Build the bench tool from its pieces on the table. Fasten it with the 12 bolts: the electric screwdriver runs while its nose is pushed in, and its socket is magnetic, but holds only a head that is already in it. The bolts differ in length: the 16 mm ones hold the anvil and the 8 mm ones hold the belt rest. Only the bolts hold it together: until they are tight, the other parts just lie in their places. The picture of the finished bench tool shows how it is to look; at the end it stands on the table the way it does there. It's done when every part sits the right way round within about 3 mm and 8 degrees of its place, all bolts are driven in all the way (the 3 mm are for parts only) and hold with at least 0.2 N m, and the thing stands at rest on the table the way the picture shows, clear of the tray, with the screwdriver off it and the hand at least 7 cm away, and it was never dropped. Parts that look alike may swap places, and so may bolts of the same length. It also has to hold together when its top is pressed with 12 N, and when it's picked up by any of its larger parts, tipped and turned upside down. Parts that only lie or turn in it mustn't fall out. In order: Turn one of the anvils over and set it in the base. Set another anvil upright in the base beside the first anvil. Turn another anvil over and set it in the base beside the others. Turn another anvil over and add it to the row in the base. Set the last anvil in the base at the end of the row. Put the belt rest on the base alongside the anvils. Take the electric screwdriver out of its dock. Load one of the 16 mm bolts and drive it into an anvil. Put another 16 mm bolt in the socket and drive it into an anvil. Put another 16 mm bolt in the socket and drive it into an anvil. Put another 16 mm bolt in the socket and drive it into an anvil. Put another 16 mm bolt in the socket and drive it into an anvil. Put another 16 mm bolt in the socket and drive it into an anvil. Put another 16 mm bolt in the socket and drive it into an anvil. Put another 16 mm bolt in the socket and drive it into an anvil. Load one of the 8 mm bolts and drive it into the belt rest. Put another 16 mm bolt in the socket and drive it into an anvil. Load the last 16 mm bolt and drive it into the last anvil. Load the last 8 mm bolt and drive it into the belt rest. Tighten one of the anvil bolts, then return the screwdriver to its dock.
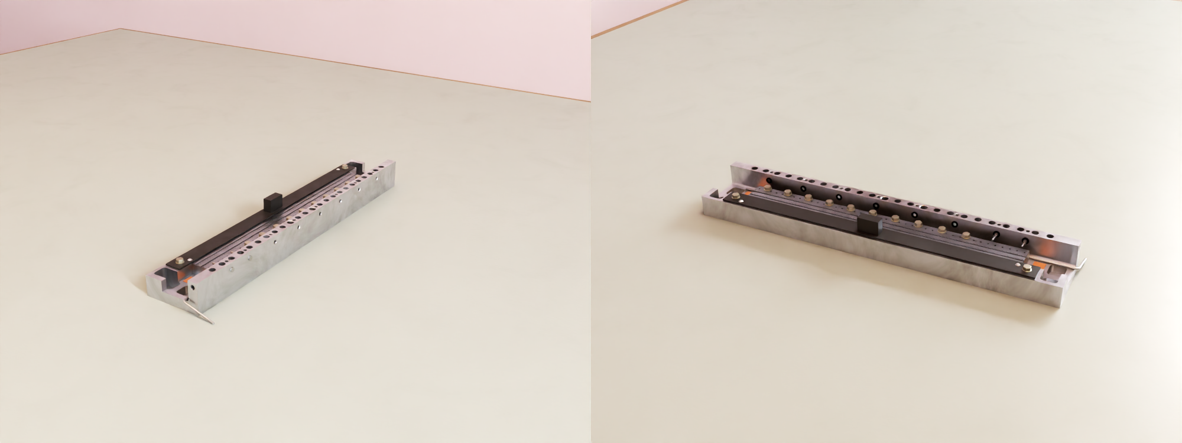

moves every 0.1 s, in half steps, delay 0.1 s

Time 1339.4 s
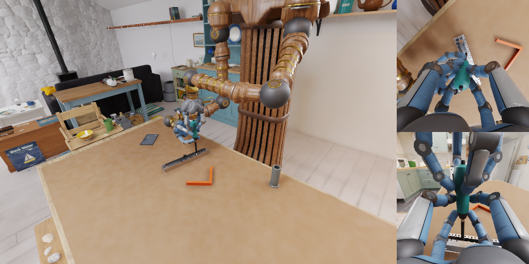C529 R485641496563500422445571455044t500466679i533501679m501528680r471500680e538624585 L485624495496599509582508443029t500524678i524498679m499475679r476501676e568558422

Rt500523489i465499481m499469480r532500480 L502498502
Rt500531482i454499470m499457468r544501468 Lm498542470
Rm499459470
Ri458497472m498460471r542502470
Ri460496473 Lr543501467
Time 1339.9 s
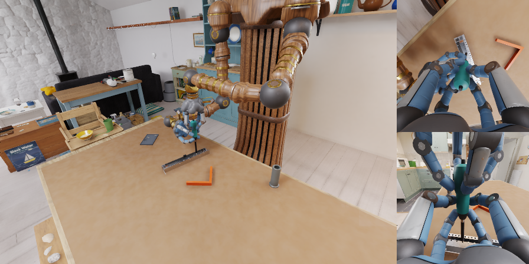C529 R485641496563500423445570455036t500470677i527503677m502525677r474498677e538624585 L485624495496599509582509443029t500523677i524498679m500475679r476500676e568558422

Rr541503471
Rm497460472
R501500504i460495473
R501502504 L502502502m497543469
R501504504r541504471 L502504500i459499470
R499504504m496460472 L502502500
R500504502i459494473 L502502500
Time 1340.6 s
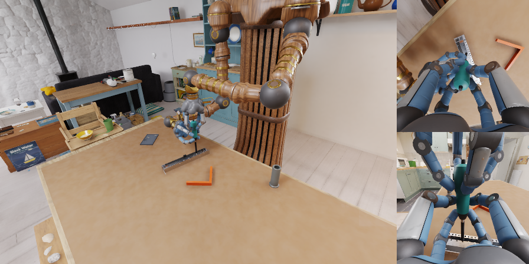C529 R485642496563500423445570455035t500470677i527503677m502525677r474499678e537624585 L485625495496599510581509443029t500523677i524498679m500475679r476500676e568559422

R501504504
R501504504 L504500499
R501506504i459494472m495461472r541505471 L502500500
R499506504 L502500500
R499506504i459494472m494461472 L502502500i459498470
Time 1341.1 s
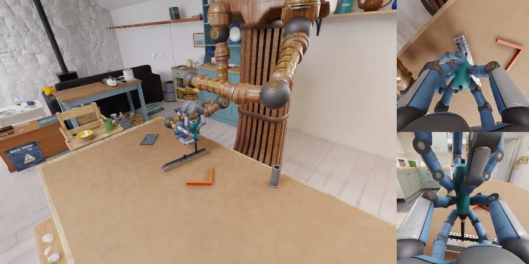C529 R485643496563500423445570455035t500470677i528502677m502525677r475499677e537624585 L485626495496599509582508443029t500523677i524498679m500475679r476500676e568559423

R499506504 L502502500
Ri459493472r540506471 L502502500
L502502500
R499504504
Rm493461472 L502502500
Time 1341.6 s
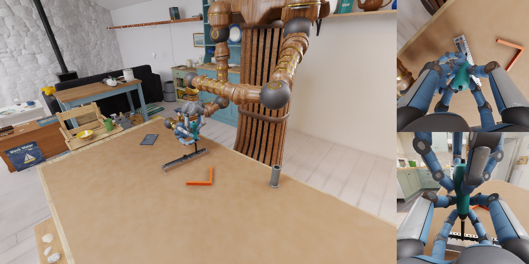C529 R485644496563500423445570455035t500470677i528502677m502525677r475499677e537625586 L485627495496599509582509443029t500523677i524498679m500475679r476500676e568560423

hold
R499504504r541507471
Ri459492472 L502502500t500471481
hold
R499504504r541507470 L502502500
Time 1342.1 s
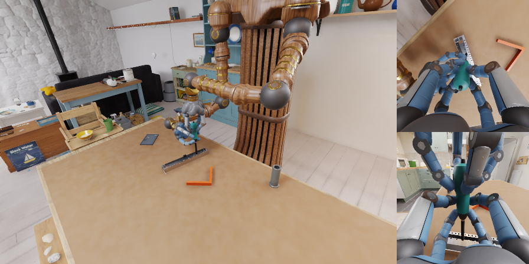C529 R485644496563500423445570455035t500470677i528502677m502525677r475499677e536625586 L485627495496599509582509443029t500523677i524498679m500475679r476500675e568560423

Rm492461472 Lr543502467
R499504504r541508470
L502502500
R499504504m492462473
Ri459491472 L502502500
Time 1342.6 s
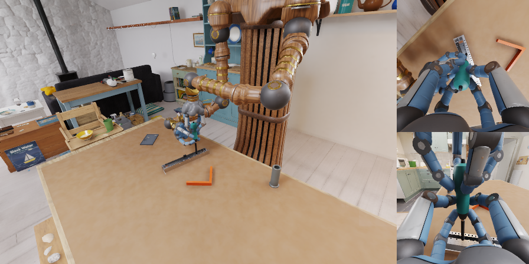C529 R485644495563500423445570455035t500470677i528502677m502525677r475499677e536625586 L485627495496599509581509443029t500523677i524498679m500475679r476500676e568560423

R499504504 Lm496543469
Rm491462473r541509470
R499504504 L502502500
hold
R499504504t500529483 L502502500
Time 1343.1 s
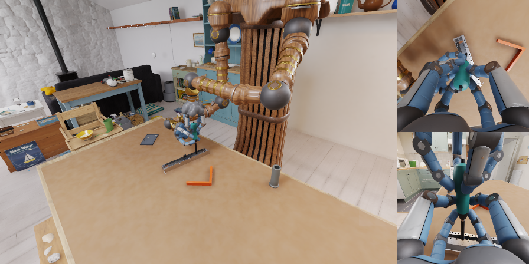C529 R485645495563500423445570455035t500470677i528502677m502525677r475499677e536625586 L485628495496599509581509443029t500523677i524498679m500475679r476500676e568560423

Ri459490472
R499504504 L502502502
Rm490462473
R499506504r541510469 L502502502
R499504504
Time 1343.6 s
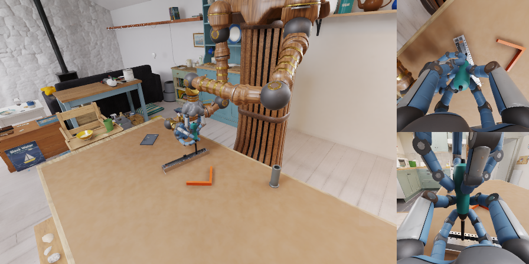C529 R485645495563500423445570455035t500470677i528502677m502525677r475499677e536625586 L485628495496599509581509443029t500523677i524498679m500475679r476500676e568560423

R499504504 L502504500
Rr542510469
Ri459489472 L502502500
R499506504
Rm489462473r542511469
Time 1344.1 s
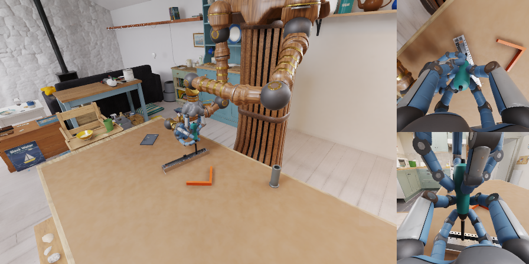C529 R485645495563500423445571455035t500470677i528502677m502525677r475499677e536625586 L485628495496599509581509443029t500523677i524498679m500475679r476500676e569560423

hold
L502502502
hold
L502502500
Ri460488472
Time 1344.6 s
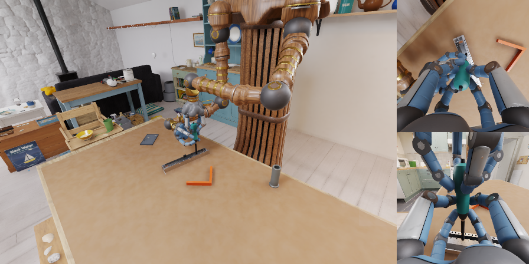C529 R485645495563500423445571455035t500470677i528502677m502525677r475499677e536625586 L485628495496599509581509443029t500523677i524498679m499475679r476500676e569560423

Rr542512469 L502502500
R499506504
Rm488462474 L502502502
hold
hold
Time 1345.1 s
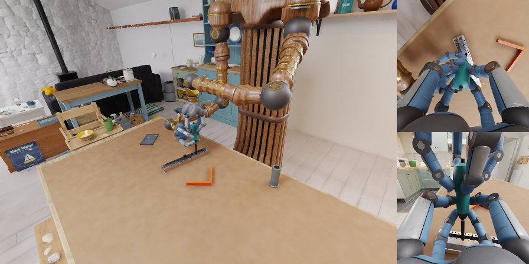C529 R485645495563499423445571455035t500470677i528502677m502525677r475499677e536625586 L485629495496599509581509443029t500523677i524498679m499475679r476500676e569561423

L500502500
Ri459487471m488462473r542512468 Li460499471m498543469
Rr541513470 Lr543500467
Rm487462473r540513471 L502504502
R499506504
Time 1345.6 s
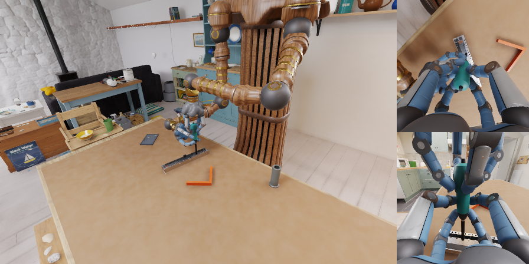C529 R485645495563499423446571455035t500470676i528502678m502525678r475499677e536625586 L485629495496599509582509443029t500523677i524497679m499475679r476501676e569561423

Rr540513470 L502502500m498544469
Rr541513470 Li459500471
hold
Rr540514470
Ri459487471m486462473
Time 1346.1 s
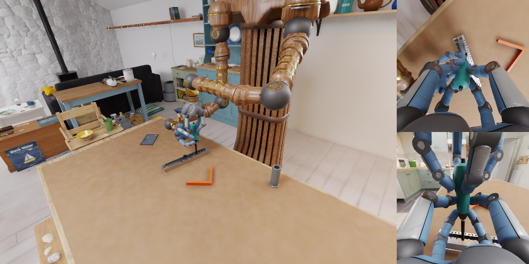C529 R485646495563499423446571455035t500470676i528502678m502525677r475499677e536625586 L485629495496599509582509443029t500523677i524498679m499475679r476501676e569561423

Re472504561 Le567792719
Ri459486471r540514471
Rt500527484i458498471m497461471r539501472 Lm499544468
Lm500545466r543499466
Rt500523486r534503475 Li457504466m503546464r539498473
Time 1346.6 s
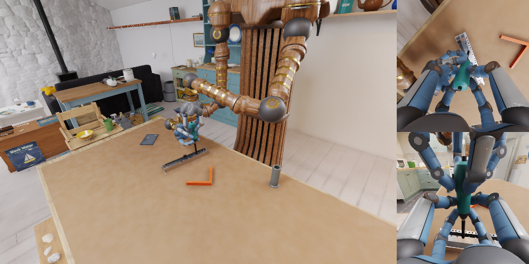C529 R484646497562499422445571456028t500474675i529502677m507522676r480497675e535625590 L483628498495599510579510440029t500523677i524496679m497474680r476502676e572583437

Rm490465475r531505477 Lt500472482
Lm503546466
Rr530505478
Li457504467
Lr539499473
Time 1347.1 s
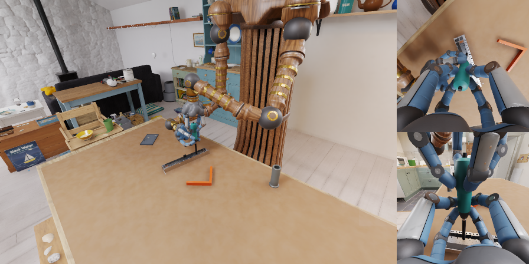C529 R486647495563501423445571456025t500476675i528503678m509520674r483495673e534625594 L485628495496599510582509443028t500522677i524496679m498474679r476501676e577597451

Rr531506477 L506506499500500498500
Rm492466475 Lr539500473
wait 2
Rm492466476 Lm502545466
Li457503467
hold
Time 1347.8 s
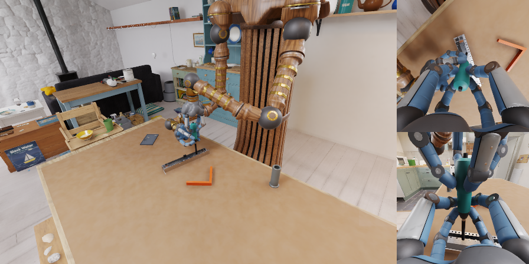C529 R486647495563501422445570456025t500476675i528503678m509520674r483494673e533625594 L485628495496599509582509444029t500522677i523496679m498474679r476501676e576597451

Ri459496472
hold
Rr532507477
Lm501546466
hold
Rr532507476
hold
Lm501545467
Ri459495472
Lr540501473
hold
hold
Rm493466476
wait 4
Rt500511494i477497489m496482490r518504490 Lr540501472
Rt500501500i499500500m500499500r501500500
Rt500499500i501500500m500501500r499500500
Rt500499499i501500499m500501499r499500499 Li458503468
Rt500499499i500499499m499501499r499500499
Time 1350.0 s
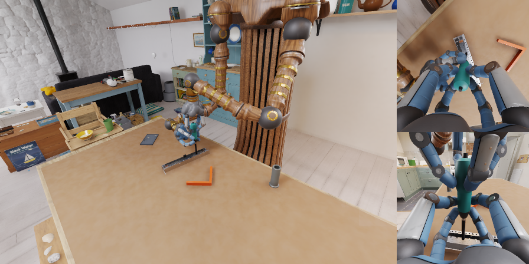C529 R486647495563501423445570456030t500474676i530504679m510523676r481494675e533625594 L485628495496599509582509443029t500522677i523496679m497474679r475501676e577597450

Rt500499499i501499499m500501499r499501499
Rt500490501i509498500m496513502r485503502
Rt500480501i517496499m495523502r474505503 Li458502468
Rt500478502i517496500m492520503r476505504
Rt500490502i508498501m494511502r487503503 Lm500544468
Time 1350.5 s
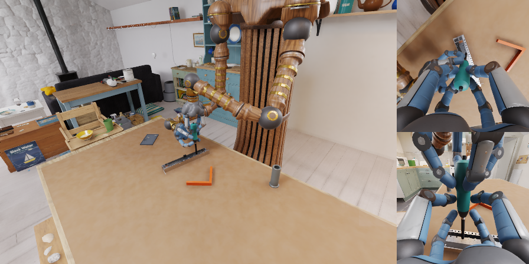C529 R485646496563500422445570455054t500461677i539502678m506535677r467497676e533625594 L485628495496599509582508443029t500523677i523497679m498475679r476502676e577597450

Rt500501501r497501501
Ri498500501
Ri498500500r501500500
hold
hold
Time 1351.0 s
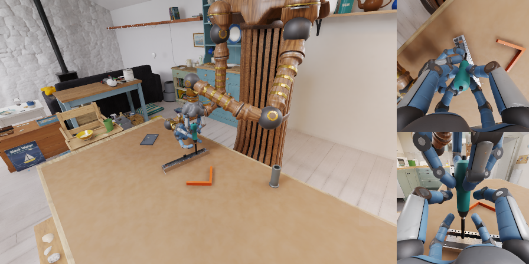C529 R485646496563500422445571455073t500454678i546500679m500546679r454499678e533625594 L485628495496600509582508443029t500523677i523497679m497475679r475502676e577597450

hold
R499498504i501500499m500501500r499501500
R494498511 Lt500471481
R486498521t500498500i503500500m500503500r497500500
R474500532 Li458501468
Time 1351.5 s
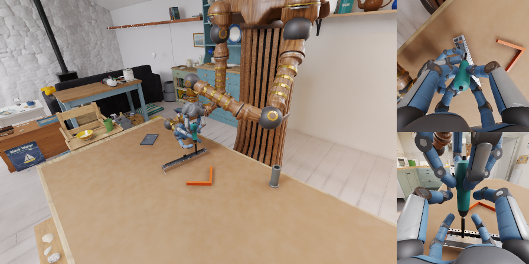C529 R484646497563500422445571455073t500454678i546500678m500546679r454500679e533625594 L485628495496600509582508443029t500523677i523497679m497475679r475502676e577597450

R462500545t500495500i505500500m500504500r495500500
R456498554
R457498556t500495500i505500500m500505500r495500500
R460498553 Lr541500471
R471498539t500497500i503500500m500504500r497500500
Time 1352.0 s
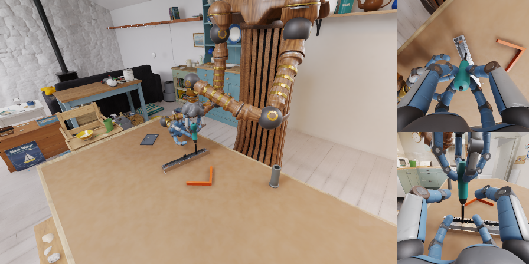C529 R474646509563500422445571456084t500448679i552500679m500551679r448500679e527625594 L485628495496600509582508443028t500523677i523496679m497475679r475502676e577597450

R486500521
R496498509
R497498505 Lm500544469
R497498505
R497498505
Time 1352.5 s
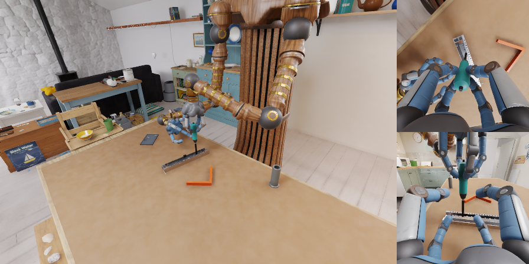C529 R469646515563500422445571455090t500445679i555500679m500555679r446500679e524624594 L485628495496600509582508443028t500523677i523496679m497475679r475502676e577597450

R497498505e490498508
R497498507
R498500509
hold
hold
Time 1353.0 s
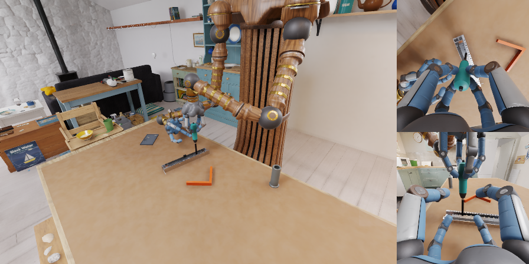C529 R467646517563500422445570455090t500445679i555500679m500555679r446500679e522624595 L485628495496600509582508443028t500523677i523496679m497475679r475502676e577597450

hold
hold
hold
hold
hold
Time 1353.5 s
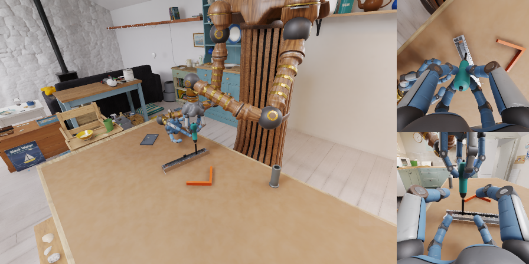C529 R467646517563500422445571455090t500445679i555500679m500555679r446500679e522624595 L485628495496600509582508443028t500523677i523496679m497475679r475502676e577597450

hold
hold
hold
hold
hold
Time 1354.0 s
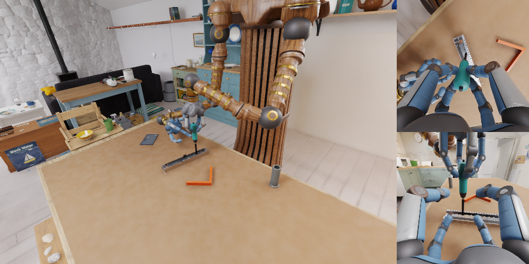C529 R467646517563500422445571455090t500445679i555500679m500555679r446500679e522624595 L485628495496600509582508443028t500523677i523496679m497475679r475502676e577597450

Lm501543470
hold
hold
hold
hold
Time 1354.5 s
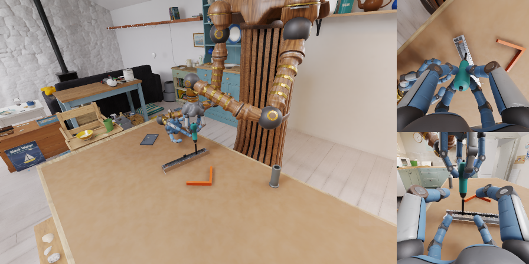C529 R467646517563500422445571455090t500445679i555500679m500555679r446500679e522624595 L485628495496600509582508443029t500523677i523496679m497475679r475502676e577597450

Lr541500470
hold
hold
hold
hold
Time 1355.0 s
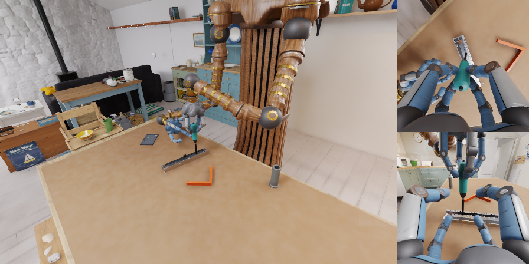C529 R467646517563500422445571455090t500445679i555500679m500555679r446500679e522624595 L485628495496600509582508443029t500523677i523496679m497475679r475502676e577597450

hold
hold
Li458502469
hold
hold
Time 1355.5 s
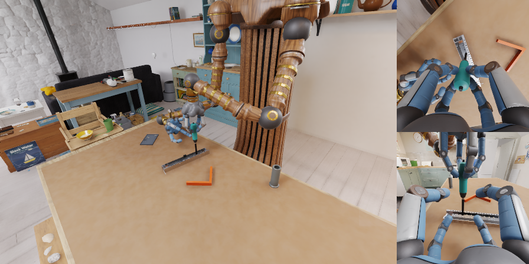C529 R467646517563500422445571455090t500445679i555500679m500555679r446500679e522624595 L485628495496600509582508443029t500523677i523496679m497475679r475502676e577597450

hold
hold
Rt500496501i506500502m500503501r493500502
Rt500482505i528500504m500517504r472500504
Rt500467504i564500496m500537503r437500496
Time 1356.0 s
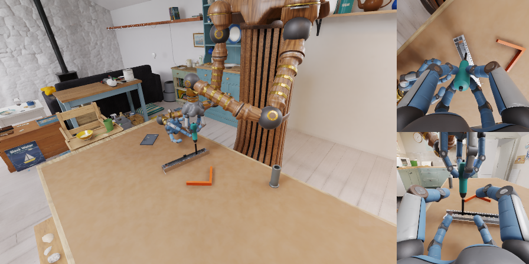C529 R467646517563500422445571455092t500444679i556500679m500556679r444500679e522624595 L485628495496600509582508443029t500523677i523496679m497475679r475502676e577597450

Rt500455500i574500483m500544500r426500483
Rt500466497i559500477m500537496r441500477
Rt500480496r469500482 Lm500543471
Rt500490497i514500489r486500489
Rt500495498
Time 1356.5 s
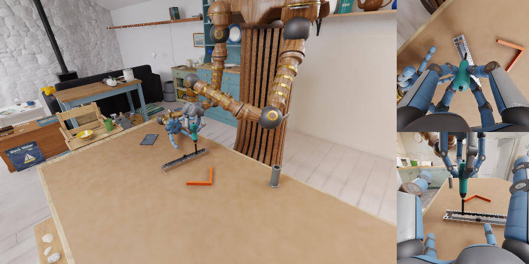C529 R467646517563500422445571455193t500394680i641500662m500606680r360500663e522624595 L485628495496600509582508443029t500523677i523496679m497475679r475502676e577597450

Rt500498499
Rt500501500i504500496
Lt500471480r542500469
hold
Ri505500496
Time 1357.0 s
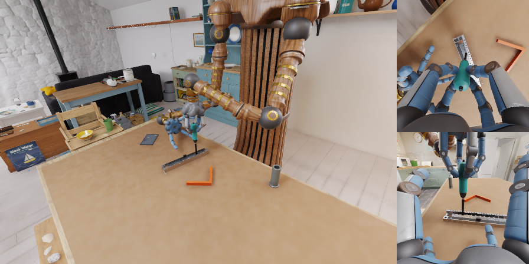C529 R467646517563500422445571455196t500390679i643500660m500609679r354500658e522624595 L485628495496600509582508443029t500523677i523496679m497475679r475502676e577597450

Lm500542471
Ri503500497
hold
Ri499500500
R498498502502500502500t500506500m500495500 L502500502
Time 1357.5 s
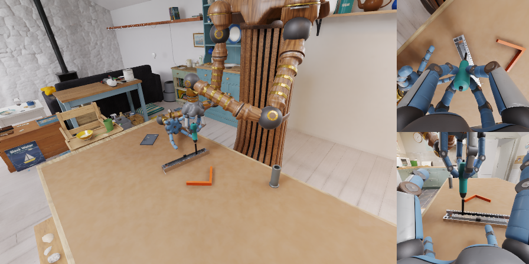C529 R467646517563500422445571455196t500390679i647500657m500609679r354500658e522624595 L485628495496600509582508443029t500523677i523496679m497475679r475502676e577597450

R491498508507500505500 L502492502e494488489
R483500514512502508500t500509500i501500500m500491500e484498514 L502486502e492480479
R476500520517502511500t500503500m500496500 L504480501e489478478
R465500528521502514500t500507500m500492500 L504464501e486470472
R458500533526502515500t500508500m500496500 L505454503e480456463
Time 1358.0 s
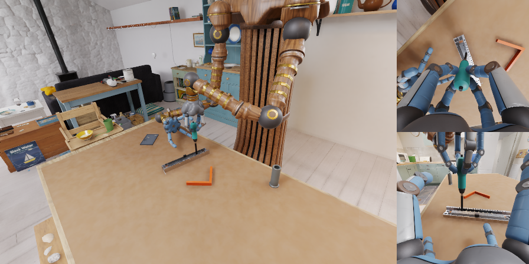C529 R464647519562508422442571461181t500399679i647500656m500600679r354500658e521624597 L485626495496600509582508443029t500523677i523496679m497475679r475502676e576594447

R462500531524502517500t500508500m500492500e470494523 L502440500e471436449
R463500528524502517500t500507500m500489500 L500422498e464410434
R461500529524502515500t500506500m500489500 L492412500e455406444
R463500526524502515500t500506500m500489500 L476414503e449420470
R463500526524502515500t500506500m500489500 L460416506e442424486
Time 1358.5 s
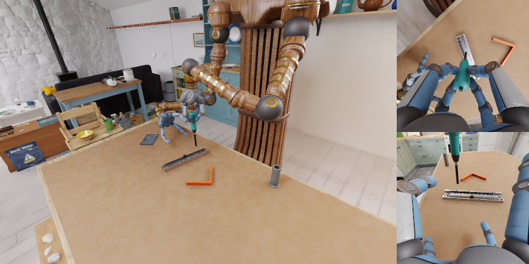C529 R452648528558535426431569478157t500411679i646500657m500587679r354500658e513623602 L484609495496600509582508443029t500523677i523496679m497475679r475502676e567576434

R463500526524504515500t500507500m500489500 L451416508t499470480
R463500526524504515500t500507500m500489500 L449418509t499470480i459502469r542500468e438422499
R463498526522502518500t500508500m500490500 L449424509t499470480e446394487
R463498526522502518500t500508500m500488500 L450424506t499470480e453370479
R463500526524504515500t500508500m500490500 L450422505t499470480e458360484
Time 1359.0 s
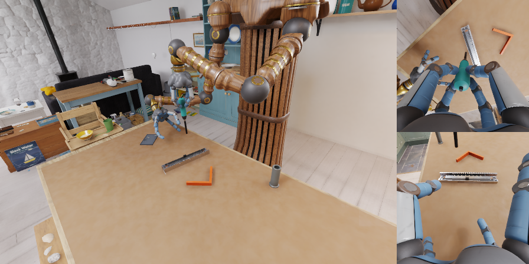C529 R441650535549558435421561494130t500422679i646500657m500571679r354500658e507621606 L471588498497600509582508443029t500523677i523496679m497475679r475502676e551553432

R463502526524504515500t500507500 L450422505t499470480e461374498
R463502526524504517500t500510500m500494500 L450422505t499470480m501542472
R463502526524504517500t500512500m500491500 L450428506t499470480r543499468e463440526
R463500526524504517500t500512500m500487500 L453432508t499470480
R461500527524504517500t500513500m500487499 L458438507t499471480m501542471e469452529
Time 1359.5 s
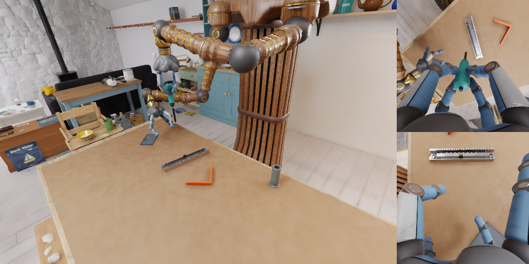C529 R429652543537578449413548509103t500436679i646500657m500559679r354500658e501618609 L456568499497600509582507443029t500523677i523496679m497474679r475502676e540524433

R464500524522504518500t500513500m500488495e476492513 L471450506t499471480e478446521
R465500526522504518500t500513496m500487489 L478462503t499471480e486446513
R465500526524504517500t500513490m500493493 L486470501t499471480
R463498526525504519500t500511488m500493490e477494509 L492476502t499471480
R465502526523504520500t500511488m500491492 L498490500t499471480
